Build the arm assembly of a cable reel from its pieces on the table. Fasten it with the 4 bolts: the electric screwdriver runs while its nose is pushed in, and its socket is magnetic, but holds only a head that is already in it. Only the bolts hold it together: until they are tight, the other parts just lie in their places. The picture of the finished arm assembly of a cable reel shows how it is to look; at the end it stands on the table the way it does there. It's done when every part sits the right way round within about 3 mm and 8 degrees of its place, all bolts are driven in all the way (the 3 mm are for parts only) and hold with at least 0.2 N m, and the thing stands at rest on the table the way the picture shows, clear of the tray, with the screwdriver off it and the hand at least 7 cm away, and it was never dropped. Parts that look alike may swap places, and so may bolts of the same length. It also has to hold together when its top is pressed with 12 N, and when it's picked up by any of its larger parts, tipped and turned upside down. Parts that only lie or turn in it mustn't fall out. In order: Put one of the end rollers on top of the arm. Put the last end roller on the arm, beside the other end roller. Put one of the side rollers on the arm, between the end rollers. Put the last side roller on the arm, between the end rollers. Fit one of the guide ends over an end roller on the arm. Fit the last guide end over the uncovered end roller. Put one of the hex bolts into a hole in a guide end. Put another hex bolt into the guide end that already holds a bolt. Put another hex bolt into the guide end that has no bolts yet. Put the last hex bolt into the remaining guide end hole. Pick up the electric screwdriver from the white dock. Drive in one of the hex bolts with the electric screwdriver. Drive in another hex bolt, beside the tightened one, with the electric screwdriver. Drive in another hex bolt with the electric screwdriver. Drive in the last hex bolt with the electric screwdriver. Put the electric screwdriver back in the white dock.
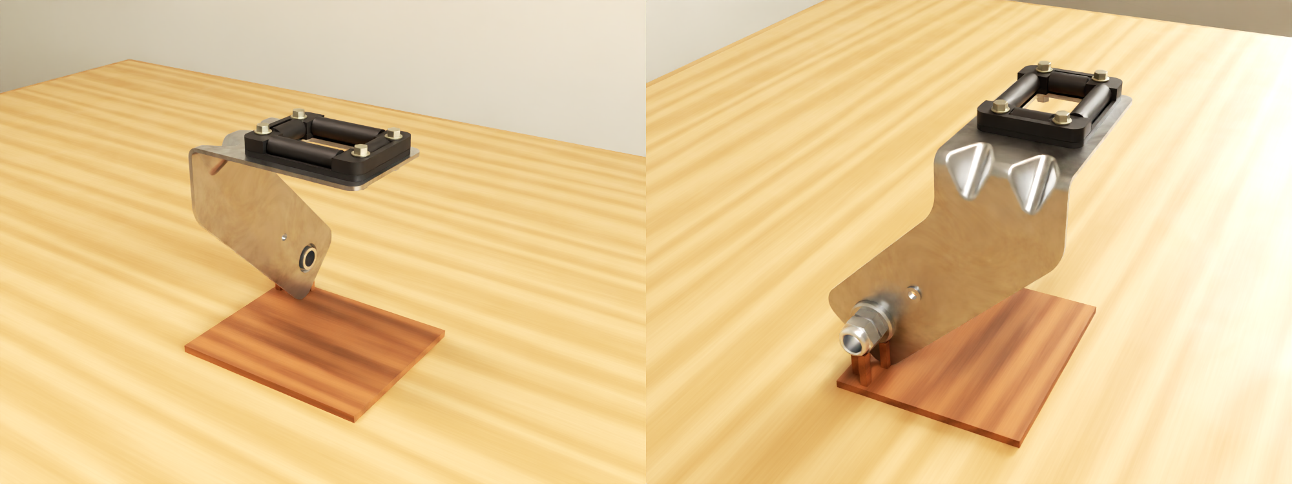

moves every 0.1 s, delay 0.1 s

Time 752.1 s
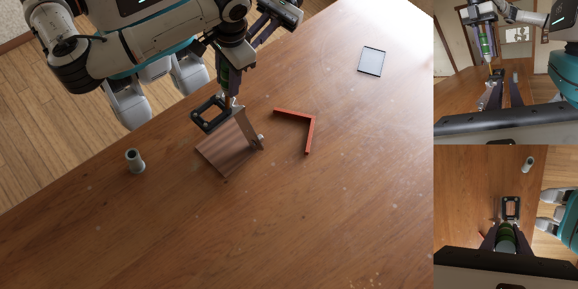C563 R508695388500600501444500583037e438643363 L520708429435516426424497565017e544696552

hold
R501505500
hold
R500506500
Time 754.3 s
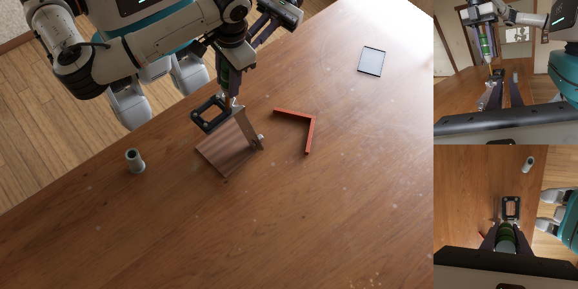C563 R508696388500600500444499583037e440647362 L520708429435516426424497565017e544696552

R500505499500500500500
hold
hold
hold
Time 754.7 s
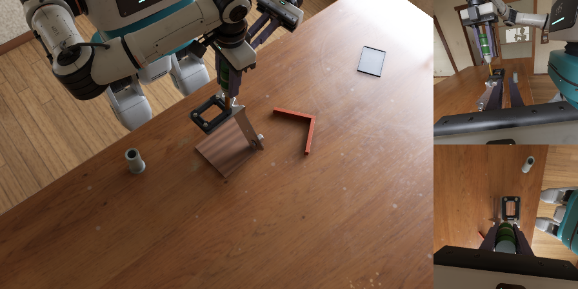C563 R508696388500600501444500583037e439647362 L520708429435516426424497565017e544696552

hold
hold
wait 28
R501502500
R501497500e499493502
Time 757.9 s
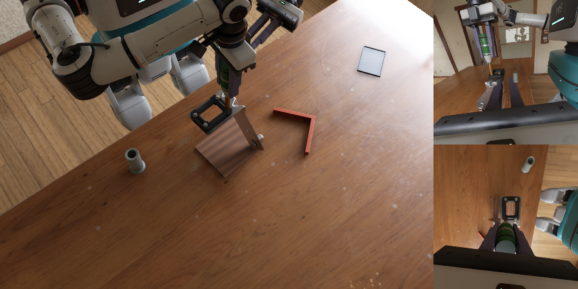C563 R508696388500600501444500583037e439647362 L520708429435516426424497565017e544696552

R501490500e498484504
R500483500e496479505
R494480505e492476505
R487487512
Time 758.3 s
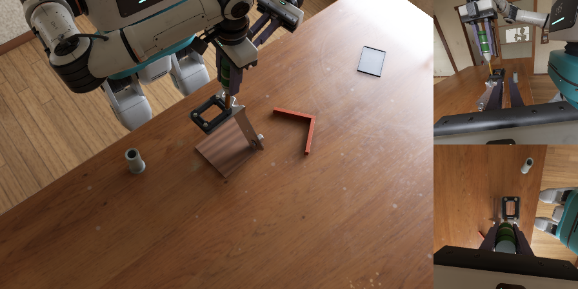C563 R508693388499600501444499583037e439641364 L520708429435516426424496565017e544696552

R485495515
R485501515
R489504511
R495504506
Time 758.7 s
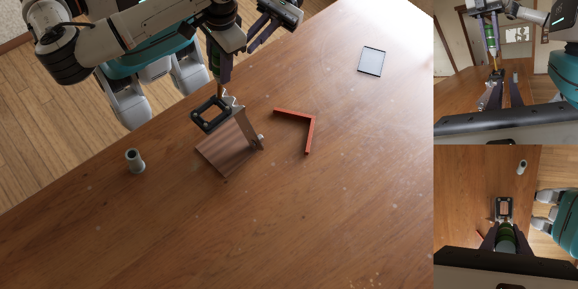C563 R502690394500600500444500583037e435637363 L520708429435516426424497565017e544696552

hold
hold
R500500500
hold
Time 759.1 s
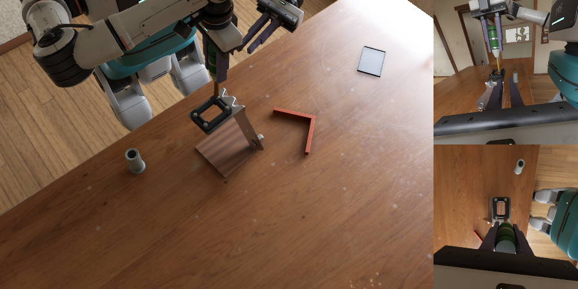C563 R501691395500600501444499583037e434638363 L520708429435516426424497565017e544696552

hold
hold
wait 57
R502501501
R503502502
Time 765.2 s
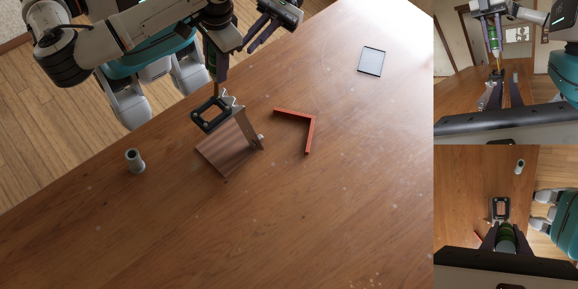C563 R501691395500600500444499583037e434638363 L520708429435516426424497565017e544696552

R501503501
R500502500
R499501500
R499501500
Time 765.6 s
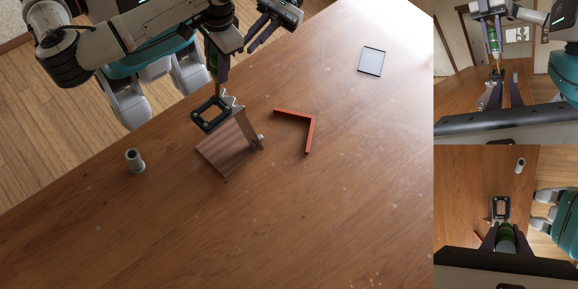C563 R502692396500600501444499583037e435638363 L520708429435516426424497565017e544696552

hold
R499502499
R499501500
R500501500
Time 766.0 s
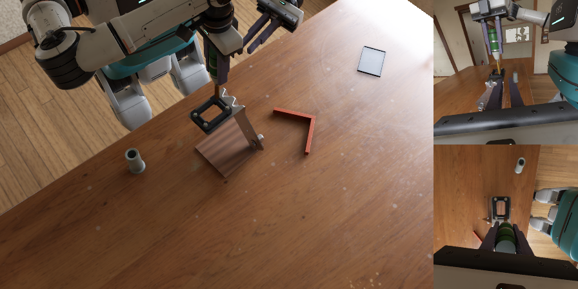C563 R501693396500600501444499583037e435639363 L520708429435516426424497565017e544696552

R500502500
R500503500
hold
hold
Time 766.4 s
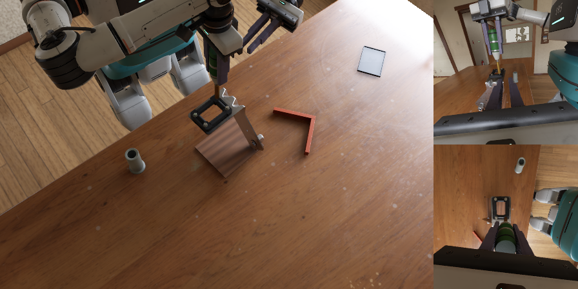C563 R501694396500600500444500583037e435639363 L520708429435516426424497565017e544696552

hold
hold
Re502509497
hold
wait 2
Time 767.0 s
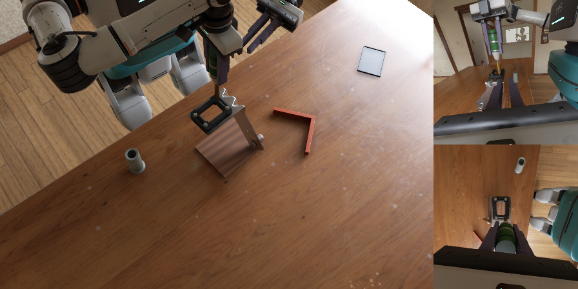C563 R501694396500600500444500583037e435641362 L520708429435516426424497565017e544696552

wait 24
R500503500
R500505500
R500506500
hold
R499505500
